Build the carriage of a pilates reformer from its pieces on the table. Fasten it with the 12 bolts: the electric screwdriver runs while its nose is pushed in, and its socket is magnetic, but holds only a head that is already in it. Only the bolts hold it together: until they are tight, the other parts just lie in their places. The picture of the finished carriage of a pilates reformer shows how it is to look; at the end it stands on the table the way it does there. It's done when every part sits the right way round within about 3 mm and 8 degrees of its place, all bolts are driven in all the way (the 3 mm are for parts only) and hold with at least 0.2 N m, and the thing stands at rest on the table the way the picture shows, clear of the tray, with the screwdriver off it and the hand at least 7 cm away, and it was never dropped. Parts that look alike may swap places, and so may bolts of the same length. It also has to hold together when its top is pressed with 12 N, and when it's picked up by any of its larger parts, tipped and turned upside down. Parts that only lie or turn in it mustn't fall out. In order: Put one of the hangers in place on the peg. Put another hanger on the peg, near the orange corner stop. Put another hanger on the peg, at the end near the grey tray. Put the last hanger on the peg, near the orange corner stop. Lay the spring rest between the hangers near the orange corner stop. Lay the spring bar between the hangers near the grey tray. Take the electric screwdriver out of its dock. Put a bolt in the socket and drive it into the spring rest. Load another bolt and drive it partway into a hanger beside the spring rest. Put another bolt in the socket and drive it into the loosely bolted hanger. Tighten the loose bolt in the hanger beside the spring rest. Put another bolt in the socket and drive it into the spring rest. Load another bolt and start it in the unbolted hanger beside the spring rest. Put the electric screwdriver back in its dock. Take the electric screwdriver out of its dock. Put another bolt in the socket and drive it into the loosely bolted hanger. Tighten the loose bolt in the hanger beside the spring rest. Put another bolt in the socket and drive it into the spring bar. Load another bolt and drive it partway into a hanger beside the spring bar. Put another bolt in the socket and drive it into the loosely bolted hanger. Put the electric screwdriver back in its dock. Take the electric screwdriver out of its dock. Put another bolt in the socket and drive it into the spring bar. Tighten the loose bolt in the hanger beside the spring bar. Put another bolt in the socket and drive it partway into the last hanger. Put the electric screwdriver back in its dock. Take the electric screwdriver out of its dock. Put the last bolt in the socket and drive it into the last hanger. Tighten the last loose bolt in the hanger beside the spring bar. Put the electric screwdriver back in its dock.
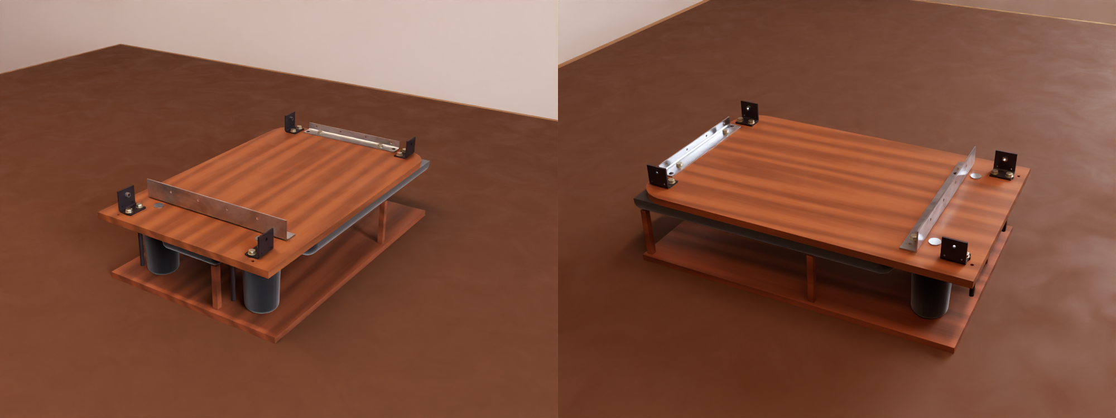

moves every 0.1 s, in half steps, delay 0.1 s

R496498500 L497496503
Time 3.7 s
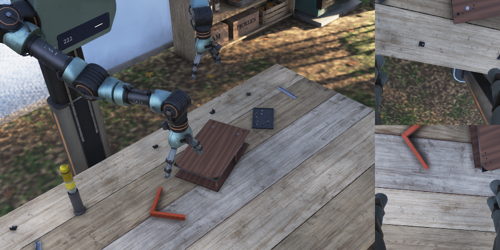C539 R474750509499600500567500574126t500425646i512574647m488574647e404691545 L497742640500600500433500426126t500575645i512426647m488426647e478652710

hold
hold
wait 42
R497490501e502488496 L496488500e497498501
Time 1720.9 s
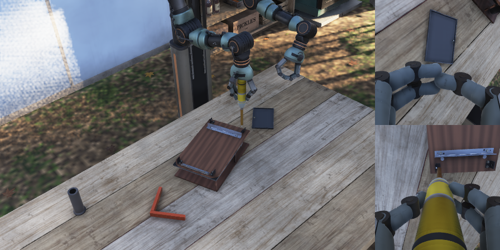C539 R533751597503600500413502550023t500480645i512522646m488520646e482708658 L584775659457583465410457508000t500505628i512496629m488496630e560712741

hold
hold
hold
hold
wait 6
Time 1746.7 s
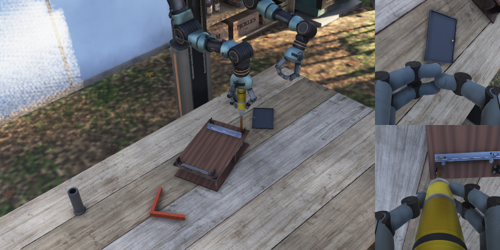C539 R532760596503600500413502550023t500480645i512522646m488520646e480708657 L584775659457583465410457508000t500505628i512496629m488496630e561712741

hold
hold
hold
hold
hold
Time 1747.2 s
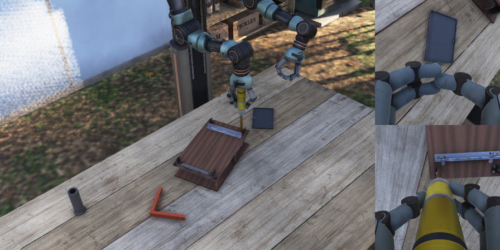C539 R532760596503600500413502550023t500480645i512522646m488520646e480708657 L584775659457583465410457508000t500505628i512496629m488496630e560712741

hold
hold
hold
hold
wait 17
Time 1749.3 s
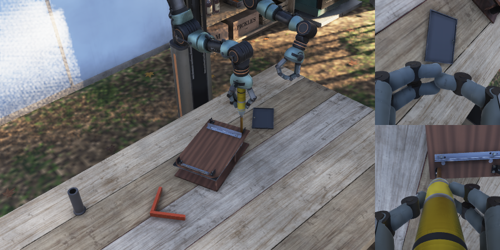C539 R532760596503600500413502550023t500480645i512522646m488520646e480708657 L584775659457583465410457508000t500505628i512496629m488496630e560712741

hold
hold
hold
hold
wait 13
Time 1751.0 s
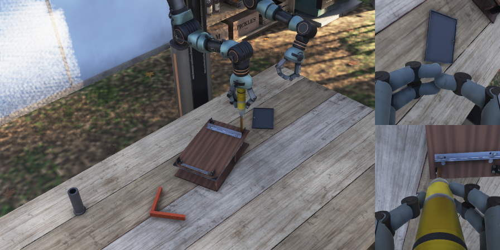C539 R532760596503600500413502550023t500480645i512522646m488520646e480708657 L584775659457583465410457508000t500505628i512496629m488496630e560712741

hold
hold
hold
hold
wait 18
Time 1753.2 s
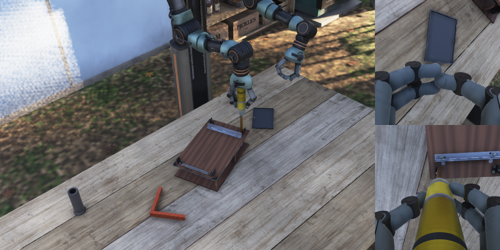C539 R532760596503600500413502550023t500480645i512522646m488520646e480708657 L584775659457583465410457508000t500505628i512496629m488496630e560712741

hold
hold
hold
hold
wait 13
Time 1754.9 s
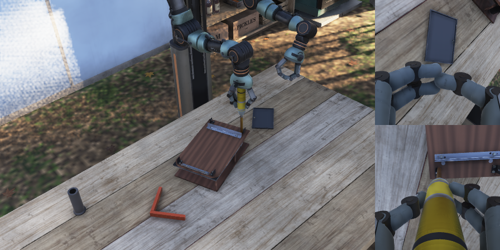C539 R532760596503600500413502550023t500480645i512522646m488520646e480708657 L584775659457583465410457508000t500505628i512496629m488496630e560712741

hold
hold
hold
hold
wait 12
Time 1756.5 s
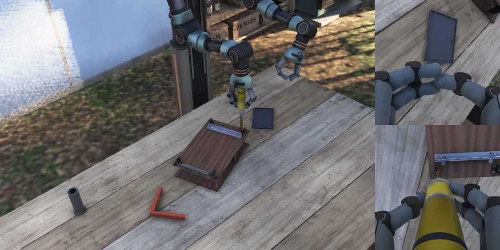C539 R532760596503600500413502550023t500480645i512522646m488520646e480708657 L584775659457583465410457508000t500505628i512496629m488496630e560712741

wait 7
R499492502
R499484502
R499478502
R499476502m500480492
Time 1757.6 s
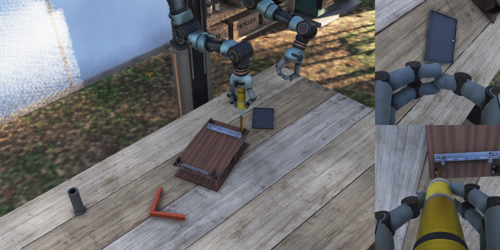C539 R532758595503600500413502550023t500480645i512522646m488520646e480708657 L584775659457583465410457508000t500505628i512496629m488496630e560712741

R499468502
R497452501
R483446495
R461452484500502500500
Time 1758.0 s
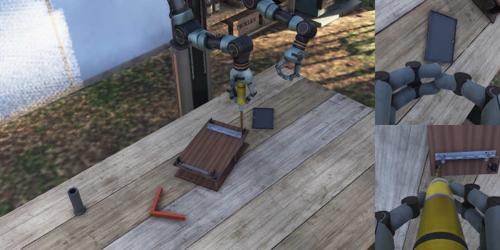C539 R532750595503600500413503550023t500480645i512522646m488520646e480708656 L584775659457583465410457508000t500505628i512496629m488496630e560712741

R433466473500504500500
R413478464500506500500
R403484462500506500500
R398484458500506500500
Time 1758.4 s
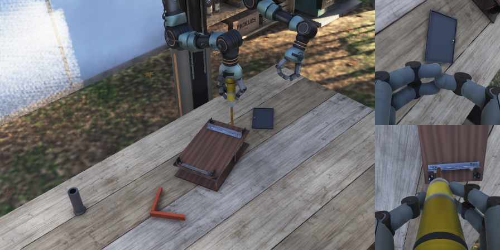C539 R517744589503600500415503553023t500480645i512522646m488520646e463708647 L584775659457583465410457508000t500505628i512496629m488496630e560712741

R400486459502506501500
R403486458500506500500
R406486459500504500500
R411484459500504500500
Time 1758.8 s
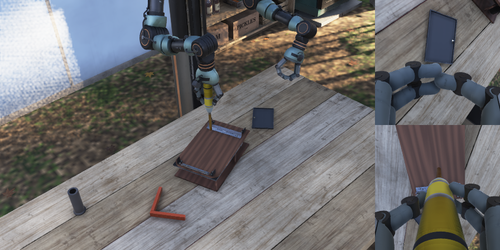C539 R495742579503600500417503556023t500480645i512522646m488520646e439700637 L584775659457583465410457508000t500505628i512496629m488496630e560712741

R409484458499506502500
R408486460499506502500
R404488460500506500500
R402492464500506500500
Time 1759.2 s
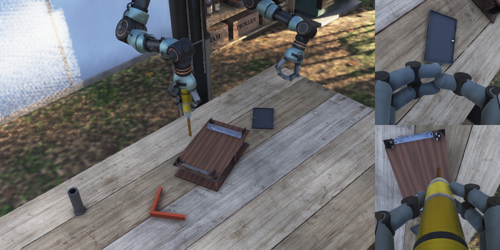C539 R475740570503600500420502559023t500480645i512522646m488520646e421686631 L584775659457583465410457508000t500505628i512496629m488496630e561712741

R402494464499506502500
R405494463499506502500
R406494461500506500500
R406496459498506499500
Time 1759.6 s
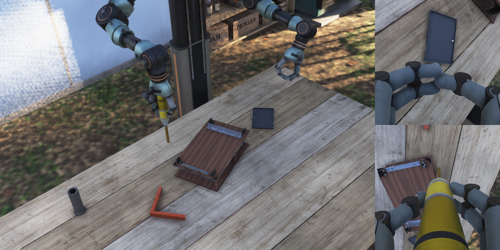C539 R453740561502600500423502563023t500480645i512522647m488520646e409671628 L584775659457583465410457508000t500505628i512496629m488496630e561712741

R410496461497506501500
R412498466499504502500
R427498472500504500500
R449500481
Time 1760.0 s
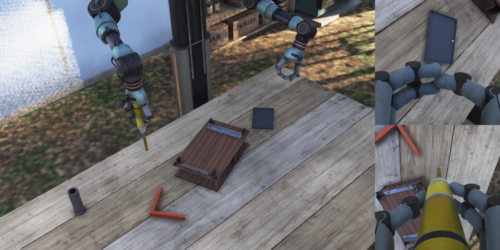C539 R435740553502600500425502566023t500480645i512522647m488520646e407666626 L584775659457583465410457508000t500505628i512496629m488496630e561712741

R473500493
hold
hold
hold
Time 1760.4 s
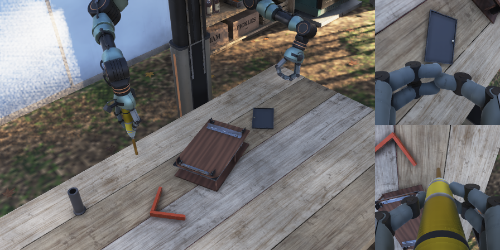C539 R428741550503600500426502567023t500480645i512522647m488520646e407666626 L584775659457583465410457508000t500505628i512496629m488496630e561712741

hold
hold
hold
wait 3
B499495500
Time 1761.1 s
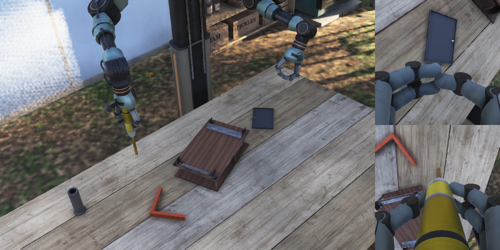C539 R428741550503600500426502567023t500480645i512522647m488520646e407666626 L584775659457583465410457508000t500505628i512496629m488496630e561712741

B498485500
B497473501
B497461501
B495451501
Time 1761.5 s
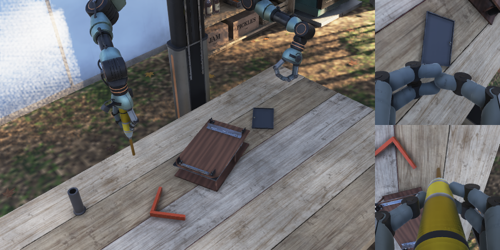C539 R423740546502600499425502567023t500480645i512522647m488520646e399666620 L578775656457583464410456508000t500505628i512496629m488496630e552712735

B494443501
B494439502
B494437502
B493438501
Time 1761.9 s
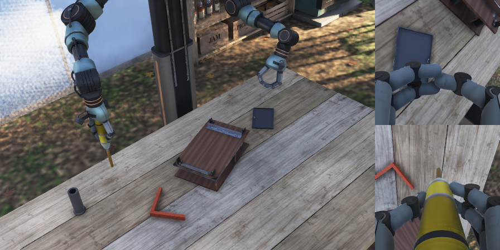C539 R401741531503600500425502566023t500480645i512522647m488520646e377666605 L556775641457583465410457507000t500505628i512496629m488496630e529712721

B494440501
B495445501
B495453501
B496460501
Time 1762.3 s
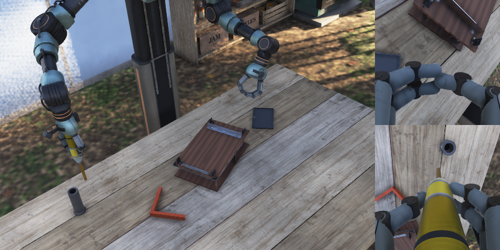C539 R380742517503600500425502566023t500480645i512522647m488520646e356666591 L535775628457583465410457507000t500505628i512496629m488496630e509712708

B497472501
B498484500
hold
hold
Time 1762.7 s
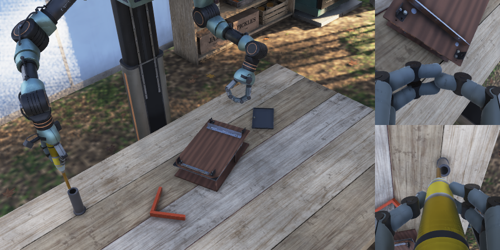C539 R371742510503600500425502566023t500480645i512522647m488520646e349665587 L525775622458583465410457507000t500505628i512496629m488496630e502712704

hold
hold
hold
hold
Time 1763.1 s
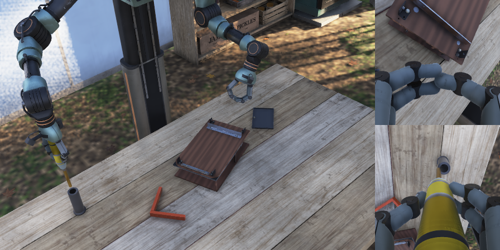C539 R372741512502600500425502566023t500480645i512522647m488520646e350666587 L527775623457583464410457507000t500505628i512496629m488496630e502712704

hold
hold
hold
R502492505
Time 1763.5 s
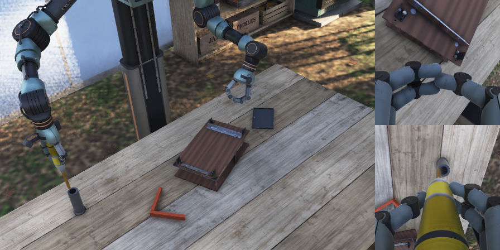C539 R371741511503600500425502566023t500480645i512522647m488520646e350666587 L526775622457583464410457507000t500505628i512496629m488496630e502712704

R500494504
hold
hold
hold
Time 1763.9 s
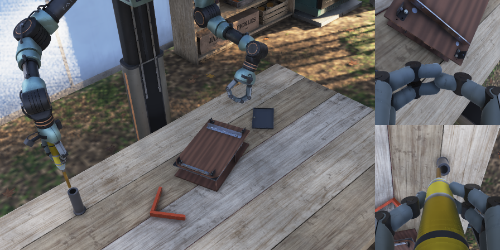C539 R372741511503600500425502566023t500480645i512522647m488520646e350666587 L526775622457583464410457507000t500505628i512496629m488496630e502712704

hold
hold
hold
hold
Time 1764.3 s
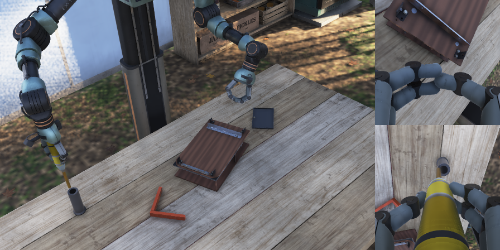C539 R372741511503600500425502566023t500480645i512522647m488520646e350666587 L526775622457583464410457507000t500505628i512496629m488496630e502712704

hold
hold
hold
hold
hold
hold
hold
hold
hold
hold
hold
hold
hold
hold
hold
Ri500477491
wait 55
R501502509
R499514517499502502500
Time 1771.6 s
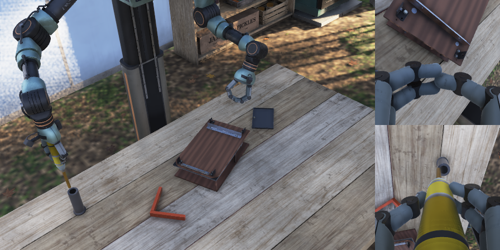C539 R372741511503600500425502566023t500480645i512522647m488520646e350666587 L526775622457583464410457507000t500505628i512496629m488496630e502712704

R500524522
R499526523499502502500
R501532520
R502540516
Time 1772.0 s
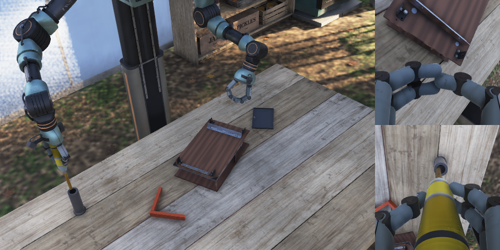C539 R371748515501600500426501567023t500480645i512522647m488520646e349668589 L526775622457583464410457507000t500505628i512496629m488496630e502712704

R502548510
R500552506
R500552504
R498550504
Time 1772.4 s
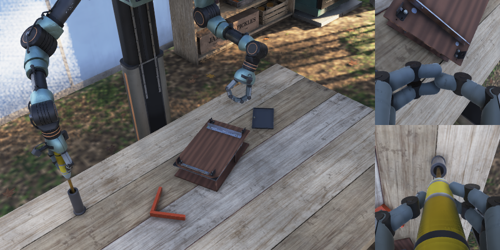C539 R371760516501600500426501567023t500480645i512522647m488519646e355678591 L526775622457583464410457507000t500505628i512496629m488496630e502712704

R498540504499500502500
R500530504
R500524504
R501524503
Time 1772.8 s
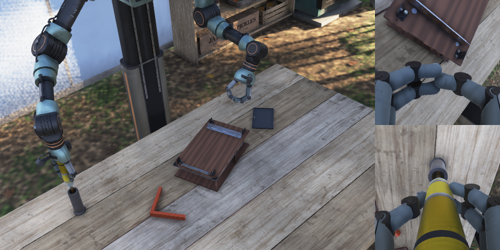C539 R371769516501600500426501567023t500480645i512522647m488519646e361683591 L526775622457583464410457507000t500505628i512496629m488496630e502712704

R502522501
R503520503
R501512503
hold
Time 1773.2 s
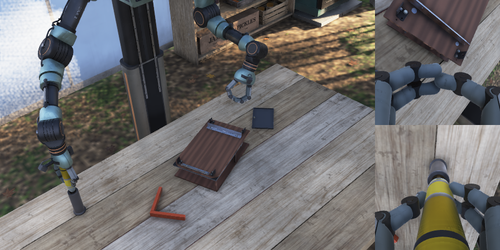C539 R372775516501600500426501567023t500480645i512522647m488519646e366685590 L526775622457583464410457507000t500505628i512496629m488496630e502712704

hold
hold
hold
hold
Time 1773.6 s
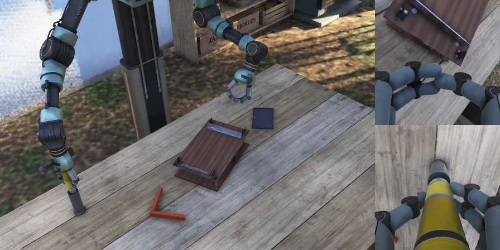C539 R371775516501600500426501567023t500480645i512522647m488519646e366685590 L526775622457583464410457507000t500505628i512496629m488496630e502712704

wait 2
R500496504i500478492
R500498504
R500502504
R501502503
R501502503
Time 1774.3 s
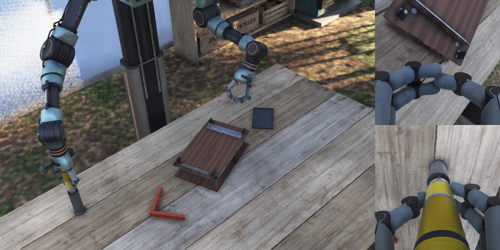C539 R371776516501600500426501567023t500480645i512522647m488519646e367686589 L526775622457583464410457507000t500505628i512496629m488496630e502712704

R501502503
R502502505
hold
R500494504t500525488
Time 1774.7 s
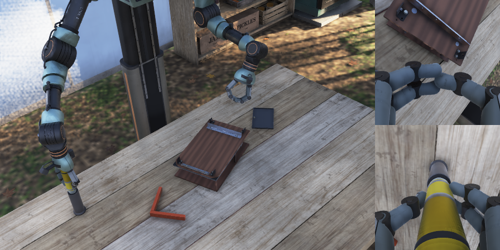C539 R371777516501600499426501567023t500480645i512522647m488519646e368686589 L526775622457583464410457507000t500505628i512496629m488496630e502712704

hold
hold
hold
hold
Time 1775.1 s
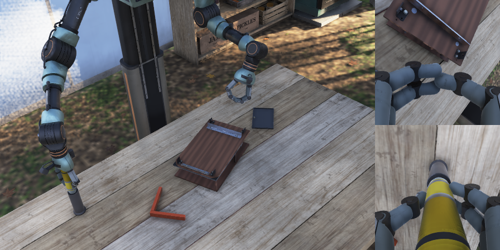C539 R371777516501600500426501567023t500480645i512522647m488519646e367686589 L526775622457583464410457507000t500505628i512496629m488496630e502712704

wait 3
R501496503t500518492i500484495m500486495
Rt500505498i500495499m500496499
Rt500499500i500501500m500501500
Rt500498500i500502500m500502500
Rt500497500i500503500m500503500
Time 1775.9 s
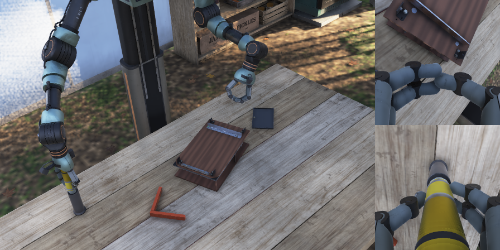C539 R372777516501600500426501567028t500478645i512524647m488521646e368686589 L526775622457583464410457507000t500505628i512496629m488496630e502712704

Rt500496500i500504500m500504500
Rt500489500i500511499m500512500
Ri500508499m500510500
R498498504i500504500
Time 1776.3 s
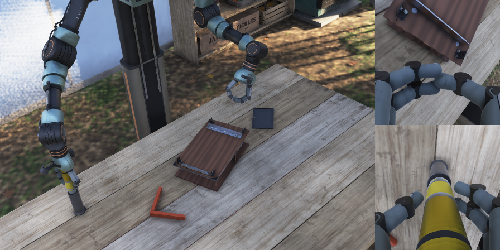C539 R372777516501600500426501567046t500469645i512533646m488531647e368686589 L526775622457583464410457507000t500505628i512496629m488496630e502712704

hold
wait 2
R499496502
R497490503
R495488502
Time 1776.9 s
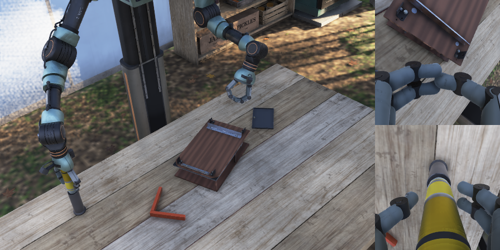C539 R371777516501600500426501567050t500466645i512533647m488533647e367686589 L526775622457583464410457507000t500505628i512496629m488496630e502712704

R497490503
hold
hold
hold
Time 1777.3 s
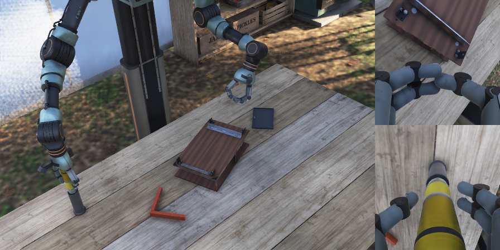C539 R371776516501600500426501567050t500466645i512533647m488533647e366685589 L526775622457583464410457507000t500505628i512496629m488496630e502712704

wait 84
R500502504499500502500
R500506504
R500506504
R501506503t500503500i500496500m500497500
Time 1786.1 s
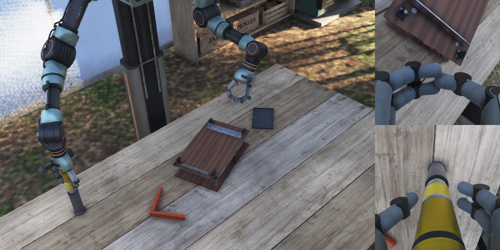C539 R371777516500600500426500567050t500466645i512533647m488533647e367686589 L526775622457583464410457507000t500505628i512496629m488496630e502712704

Rt500504500i500495500m500495500
Rt500504500i500495500m500495500
Rt500504500i500494500m500495500
Rt500504500i500494500m500495500
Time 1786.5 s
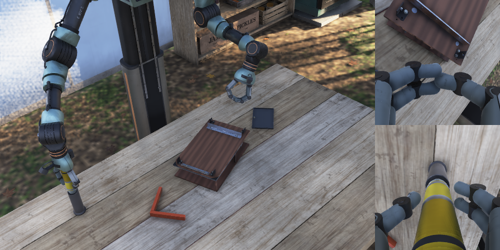C539 R371778516500600499426501567041t500470645i512528647m488529647e368686589 L526775622457583464410457507000t500505628i512496629m488496630e502712704

Rt500504500i500494500m500495500
Rt500504500i500494500m500495500
Rt500504500i500494500m500495500
Rt500504501i500494500m500495500
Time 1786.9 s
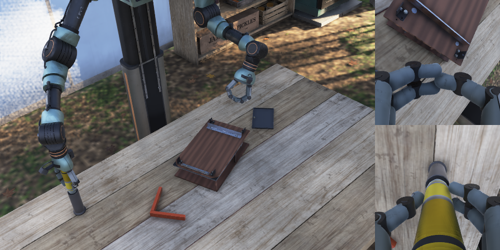C539 R371778516500600499426501567029t500475645i512521647m488522647e368686589 L526775622457583464410457507000t500505628i512496629m488496630e502712704

Rt500499500i500499499m500495500
Rt500503499i500496498m500497499
Rt500514495i500488496m500490497
Rt500524490i500480493m500483493
Rt500527488i500477491m500480492
Ri500478491
Ri500478491m500480492
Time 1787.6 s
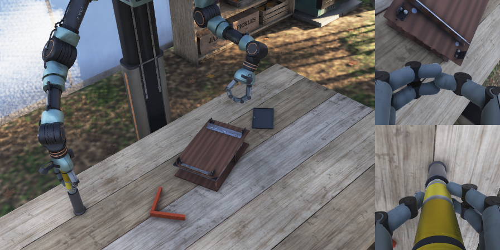C539 R371778516500600499426500567024t500478645i512519646m488519646e368686589 L526775622457583464410457507000t500505628i512496629m488496630e502712704

Rt500526488
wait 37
L501500503
R498490504 L506506507506492500500t500501500i500499500m500499500
R500482504 L513514510513482499500t500504501i500496501m500496501
R501470503m500481492 L519526517522470498500t500506501i500493501m500493501
R501458503 L524536525529460497500t500505501
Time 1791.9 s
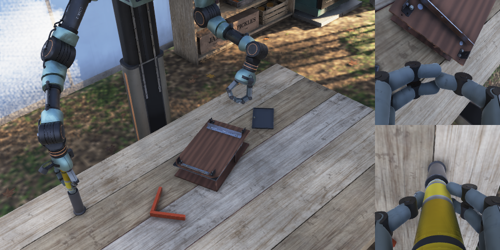C539 R371776516500600500426500567024t500478645i512519646m488519646e365685590 L528777623461586467410457495000t500508629i512494630m488494630e502712703

R498446504 L528544531532454496500
R499436502 L531550535533452494500
R499432502 L530552536534450492500
R499432502 L530548536532448490500
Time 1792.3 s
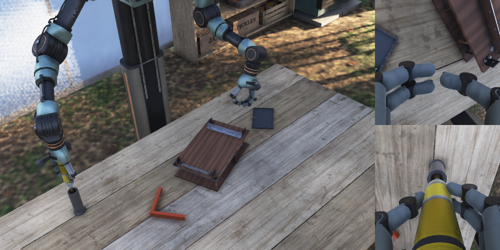C539 R370765516500600499426500567024t500478645i512519646m488519646e357679591 L535788630474594477417466455005t500512629i512489630m488489631e502712702

R500434504 L530546538529448486500
R501434503 L530546538526448485500
R500444504 L528544537522452483500
R501454503 L527542535520454482500
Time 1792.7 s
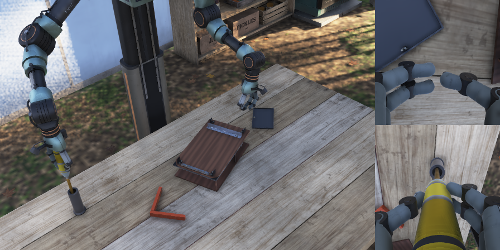C539 R370752516500600499426500567024t500478645i512519646m488518646e349669590 L542799638490599491440486421005t500512629i512489630m488489631e502712701

R501474503 L522534526515464485500
L515526517509476489500
L506514511505488493500
L501502507501496498500
